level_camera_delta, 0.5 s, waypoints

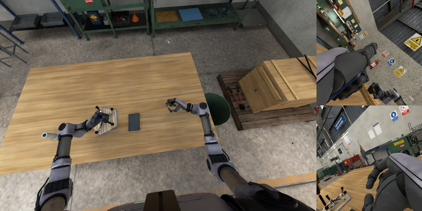R 62 704 256, -88 36 -30, -41 -28 87, 1, tips 15 35 108, 22 58 109, 5 44 74, -11 40 66, -27 37 59. L -303 628 148, 97 -10 -22, -20 17 -97, 0, tips 66 -94 79, 21 -42 75, 5 -40 74, -11 -37 71, -28 -44 73. Base. Camera 890, 0 93 36, 100 0 0

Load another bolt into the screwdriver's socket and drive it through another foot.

R500500500500500500501t500500500i499500500m500500500r500500500l500500499 L501503499500501501500t498499500i500498498m500498496r500498496l500499499 B500500500
